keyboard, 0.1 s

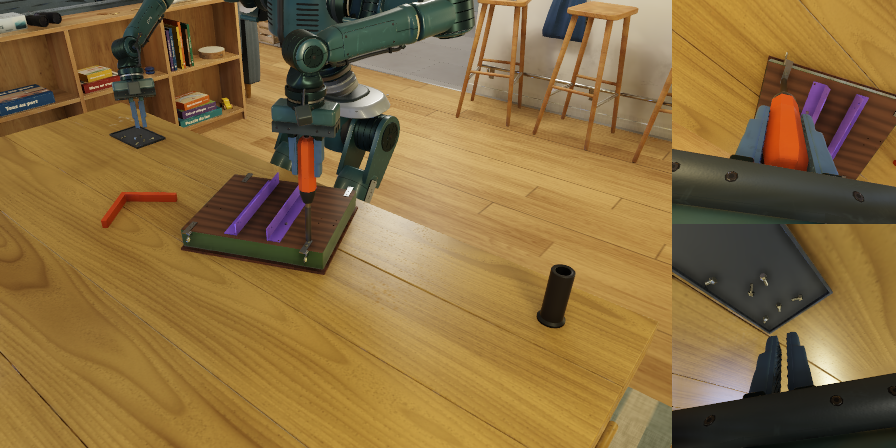R -556 601 1520, 14 91 -38, 93 0 36, 8. L -52 449 922, -1 100 0, -98 -1 22, 30. Base. Camera 661, 0 52 85, 100 0 0

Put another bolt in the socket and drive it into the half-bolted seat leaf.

L> a1 x29
